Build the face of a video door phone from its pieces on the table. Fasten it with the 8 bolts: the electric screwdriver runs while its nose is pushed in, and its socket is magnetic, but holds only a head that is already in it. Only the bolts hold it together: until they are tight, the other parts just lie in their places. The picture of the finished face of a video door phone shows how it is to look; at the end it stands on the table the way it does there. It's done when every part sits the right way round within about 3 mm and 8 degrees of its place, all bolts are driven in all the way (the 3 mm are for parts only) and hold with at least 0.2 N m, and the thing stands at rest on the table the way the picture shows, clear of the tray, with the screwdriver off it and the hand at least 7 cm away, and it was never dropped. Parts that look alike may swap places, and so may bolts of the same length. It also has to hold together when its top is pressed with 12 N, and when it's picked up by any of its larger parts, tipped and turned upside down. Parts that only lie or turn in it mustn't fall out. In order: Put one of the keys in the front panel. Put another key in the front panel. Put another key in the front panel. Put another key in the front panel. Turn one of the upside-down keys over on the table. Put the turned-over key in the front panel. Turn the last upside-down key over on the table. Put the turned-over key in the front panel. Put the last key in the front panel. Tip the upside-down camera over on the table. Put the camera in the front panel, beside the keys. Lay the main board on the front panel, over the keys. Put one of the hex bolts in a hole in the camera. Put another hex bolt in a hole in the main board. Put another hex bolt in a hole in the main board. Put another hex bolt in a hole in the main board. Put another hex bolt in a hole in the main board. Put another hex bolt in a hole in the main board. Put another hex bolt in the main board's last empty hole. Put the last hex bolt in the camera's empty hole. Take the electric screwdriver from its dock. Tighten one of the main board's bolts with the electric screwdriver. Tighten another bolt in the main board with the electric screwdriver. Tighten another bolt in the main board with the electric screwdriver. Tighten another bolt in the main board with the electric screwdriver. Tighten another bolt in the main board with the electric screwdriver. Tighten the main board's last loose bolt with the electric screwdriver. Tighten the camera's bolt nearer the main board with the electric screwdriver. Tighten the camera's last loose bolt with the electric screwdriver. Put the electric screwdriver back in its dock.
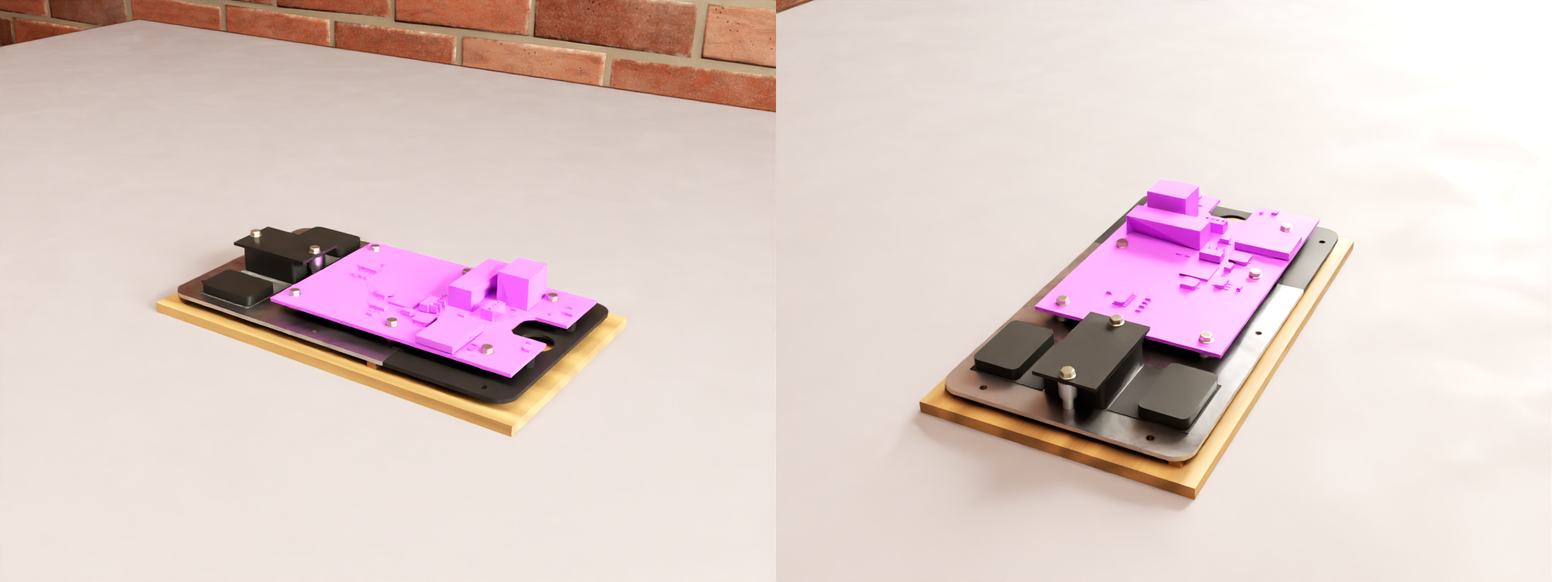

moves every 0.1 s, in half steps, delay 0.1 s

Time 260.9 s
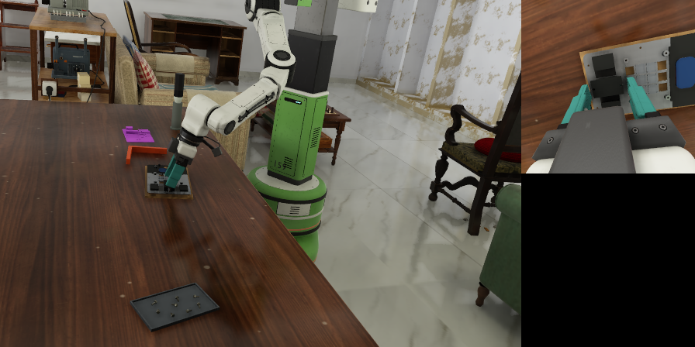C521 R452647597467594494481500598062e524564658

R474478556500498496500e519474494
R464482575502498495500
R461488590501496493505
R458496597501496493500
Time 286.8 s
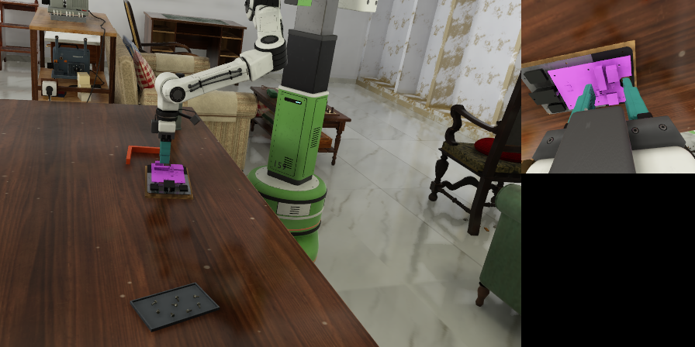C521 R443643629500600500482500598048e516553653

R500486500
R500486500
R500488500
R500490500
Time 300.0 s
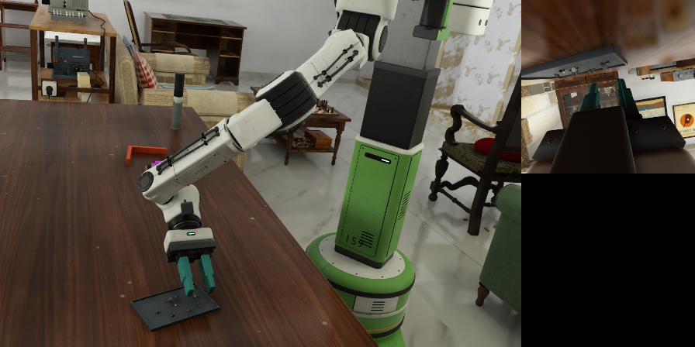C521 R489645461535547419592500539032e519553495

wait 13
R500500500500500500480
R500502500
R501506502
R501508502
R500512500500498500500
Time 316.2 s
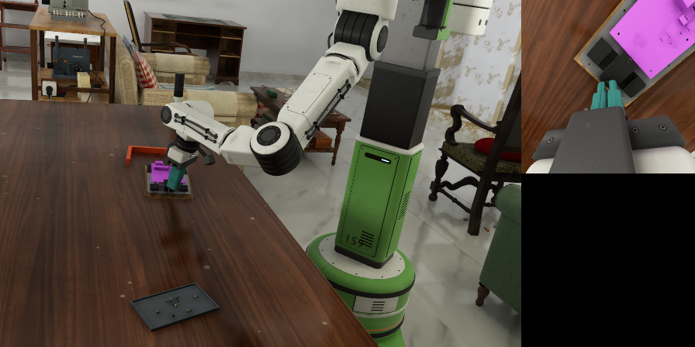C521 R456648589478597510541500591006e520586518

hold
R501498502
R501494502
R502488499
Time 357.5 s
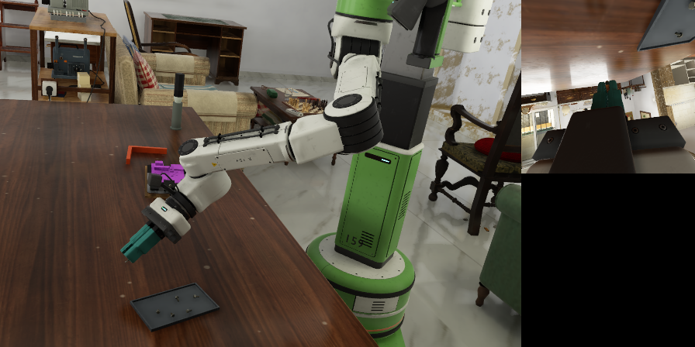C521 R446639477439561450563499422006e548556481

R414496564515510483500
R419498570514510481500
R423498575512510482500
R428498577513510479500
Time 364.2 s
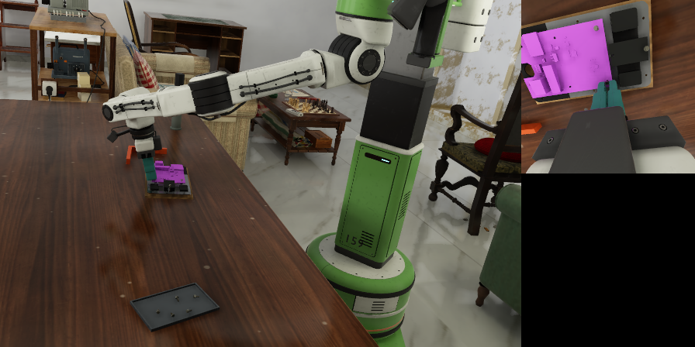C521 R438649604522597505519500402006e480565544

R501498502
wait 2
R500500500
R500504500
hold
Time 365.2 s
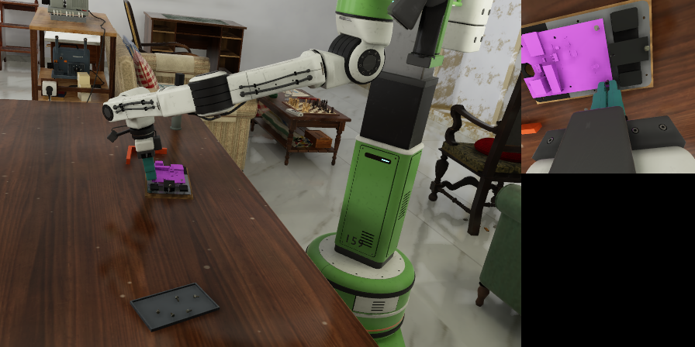C521 R438649604522597504519500402006e480565544

hold
hold
hold
hold
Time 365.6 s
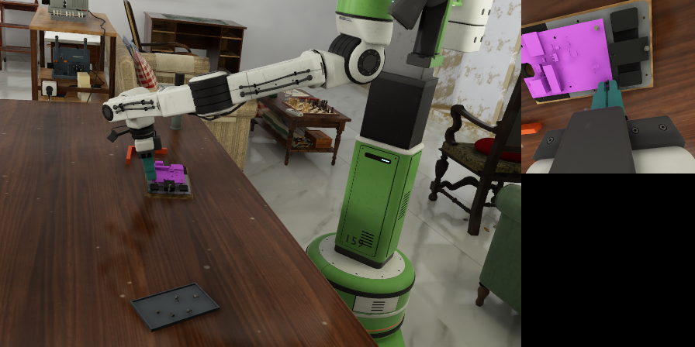C521 R438649604523597504519500402006e480566544

hold
R500504500
hold
R500500500
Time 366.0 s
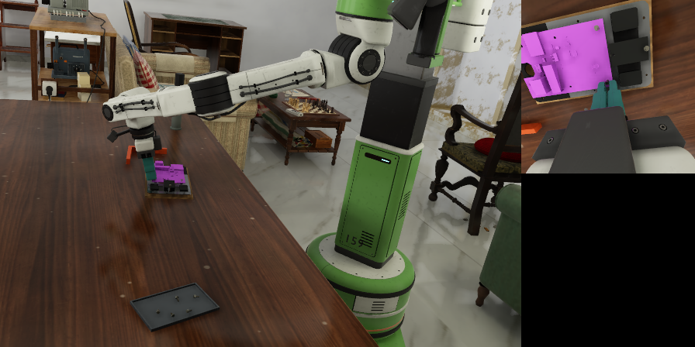C521 R438649604523597504519500402006e480566544

R500498500
hold
R502496499
R502498499
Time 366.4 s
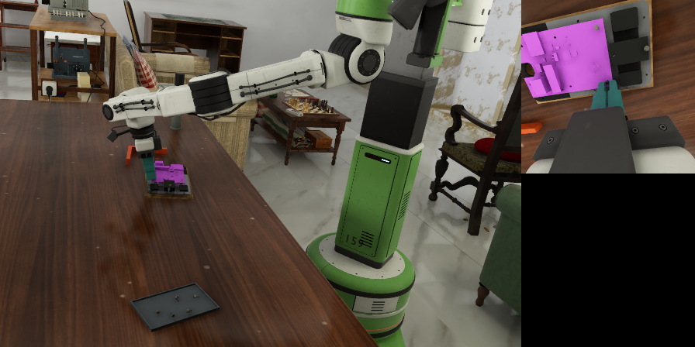C521 R438649604522597505519500402006e480565544

R501500497
R502504499
R502504499
R500504500
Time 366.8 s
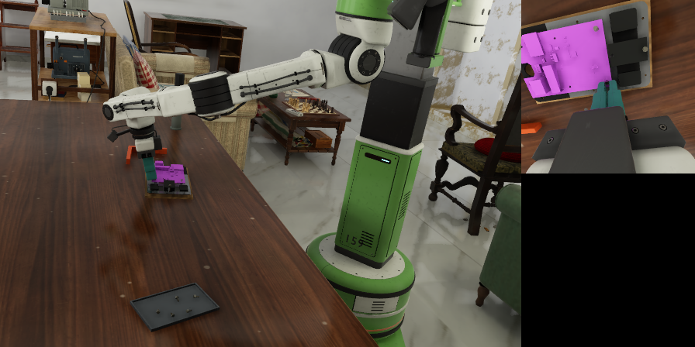C521 R439649603522597505519500402006e480566544

hold
R500504500
hold
hold
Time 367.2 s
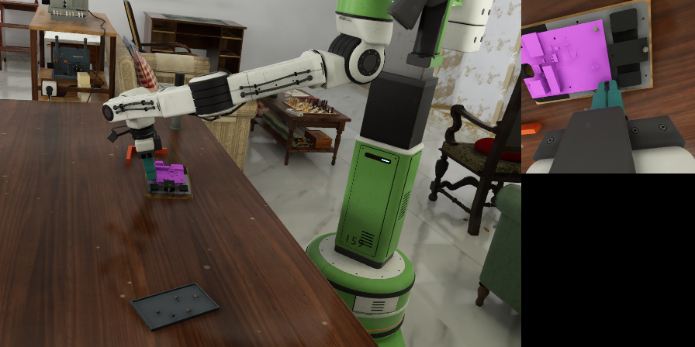C521 R439649603522597505519500402006e480566544

hold
hold
hold
hold
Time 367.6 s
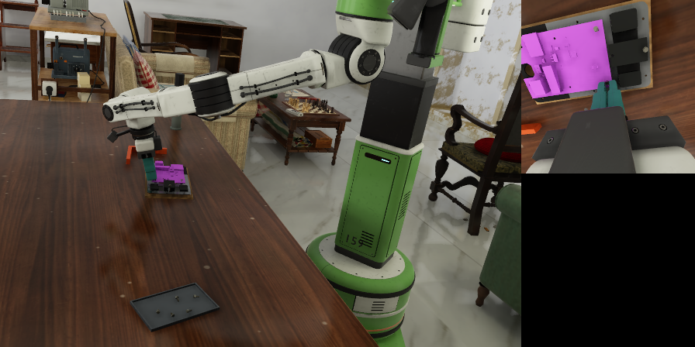C521 R439649603522597505519500402006e480566544

hold
hold
hold
hold
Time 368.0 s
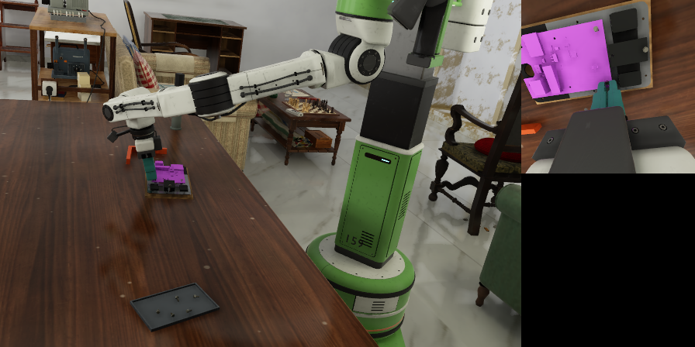C521 R439649603522597505519500402006e480566544

hold
hold
hold
R500502500
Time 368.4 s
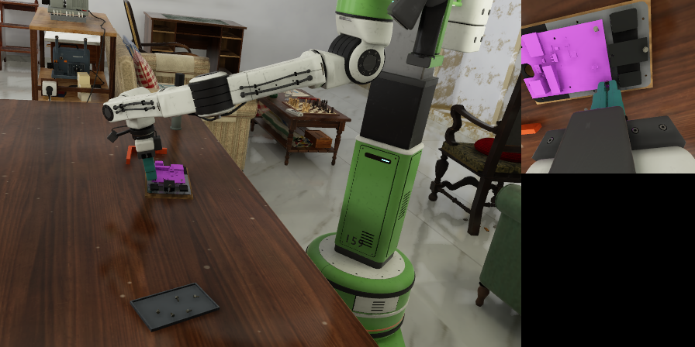C521 R439649603522597505519500402006e480566544

R500498500
hold
R500496500
R500498500
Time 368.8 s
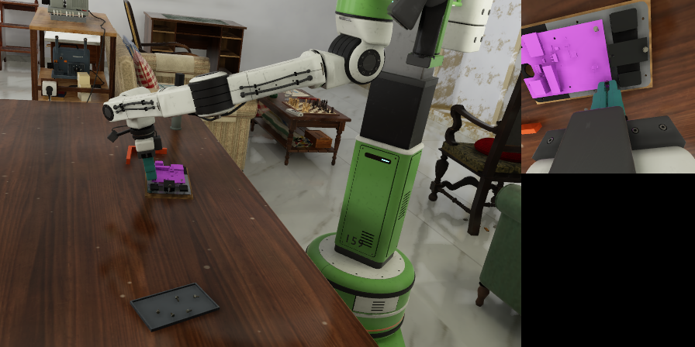C521 R439649603522597505519500402006e480566544

R500502500
R500506500
hold
R500504500
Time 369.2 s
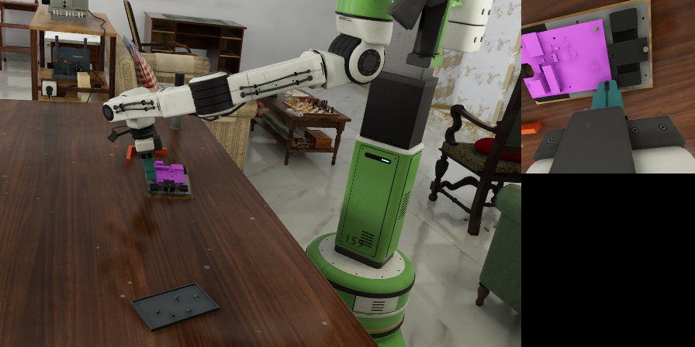C521 R439649603522597505519500402006e480566544

hold
hold
hold
hold
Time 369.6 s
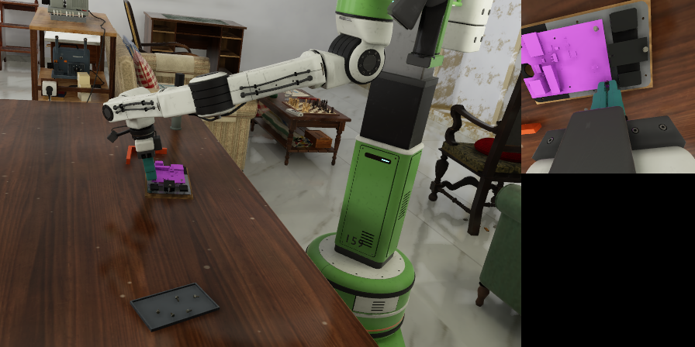C521 R439649603523597505519500402006e480566544

hold
hold
hold
R500502500
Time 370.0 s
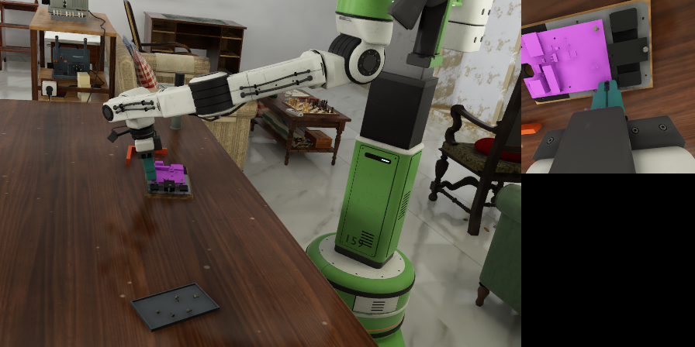C521 R439649603523597505519500402006e480566544

R500500500
R500498500
R501496502
hold
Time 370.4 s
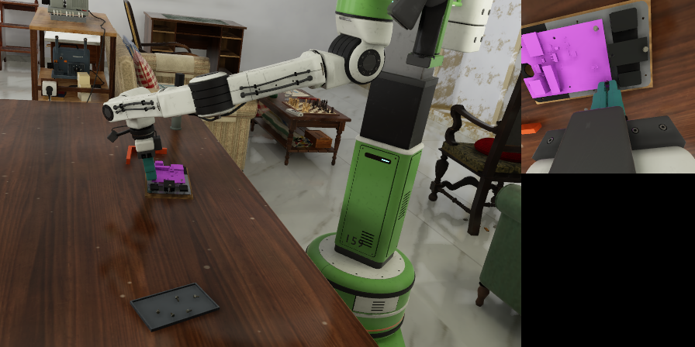C521 R439649603522597505519500402006e480566544

R501498502
R501502502e496494502
R501504502
R501504502
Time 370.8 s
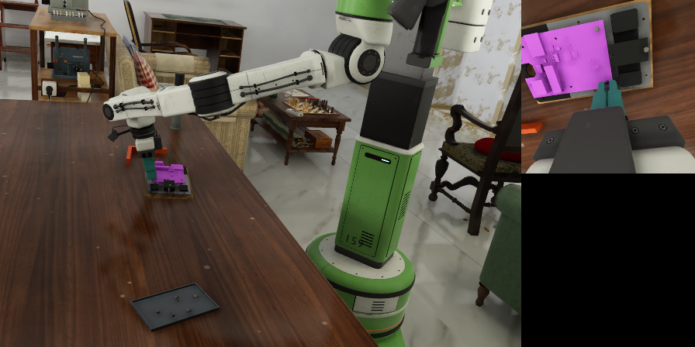C521 R439649604522597505519500402006e480565544

R500504500
hold
hold
R500500500
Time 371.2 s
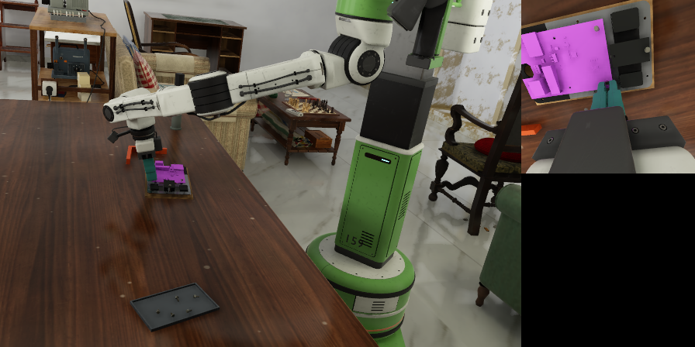C521 R439650604522597505519500402006e480565544

hold
hold
hold
hold
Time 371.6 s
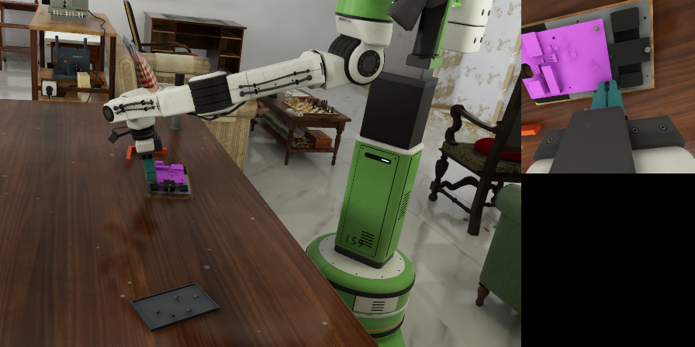C521 R439650604522597505519500402006e480565544

hold
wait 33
R500500500500500500514
R500500500500500500504
hold
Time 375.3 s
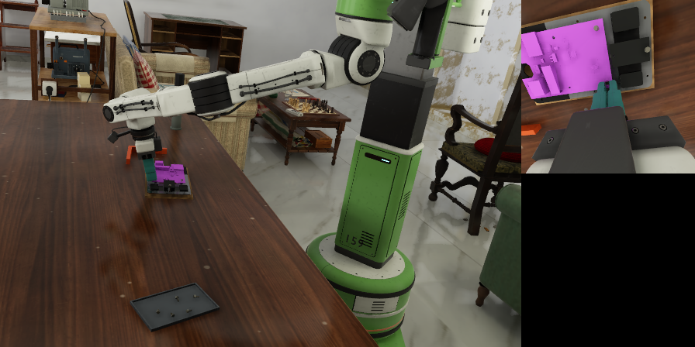C521 R439650604522597505519500402006e480565544

hold
hold
hold
hold
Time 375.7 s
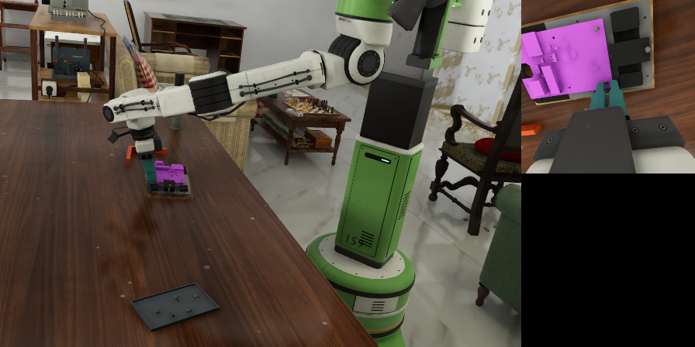C521 R439650604522597505519500402010e480565544

R500496500
R500492500
R501484497
R504476494499498503500
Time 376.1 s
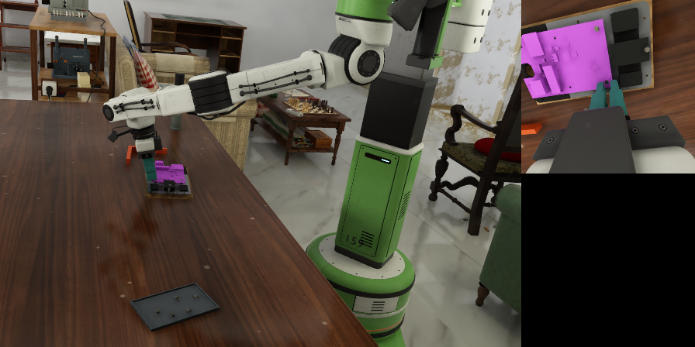C521 R439649604522597505519500402010e480565544

R515468485499492503500
R531466474499486503522
R548468459498480505500e527476424
R562472446497476508500
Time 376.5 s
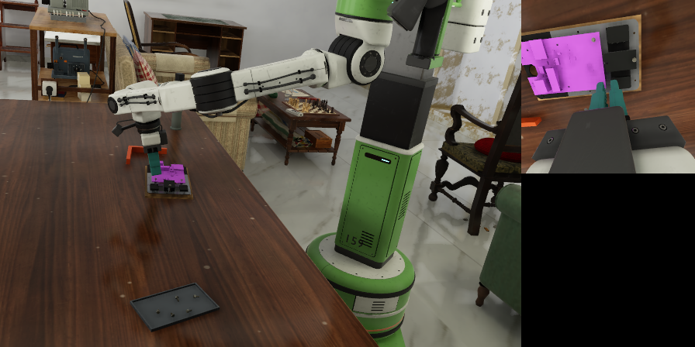C521 R442644601520598505525500403010e481562537

R573480435497470508500e548476402
R576488427497466508500
R576492423495466509500
R573496420493464509500e567478416
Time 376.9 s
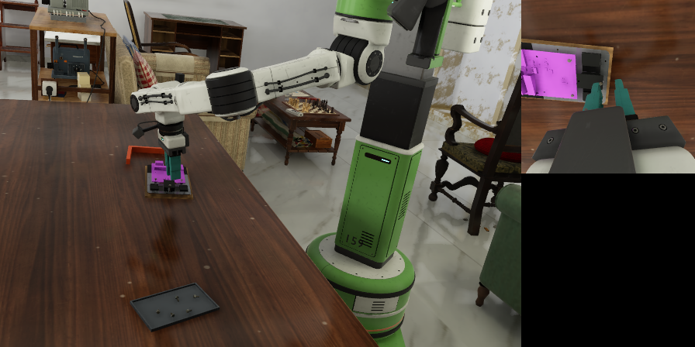C521 R458639586511599506547500412029e492557516

R570498417493462509500
R565500412491462510500
R561500408489462509500e575476435
R556498405487462510500
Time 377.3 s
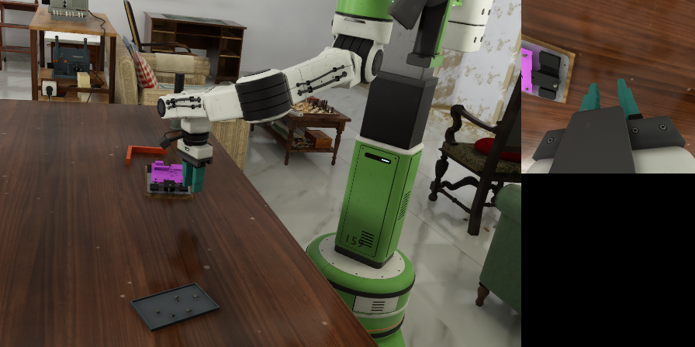C521 R473639567502600502570500428032e508553499

R549498400483460511500
R542498396480460510500
R534500395479458511500
R529500393476458510500
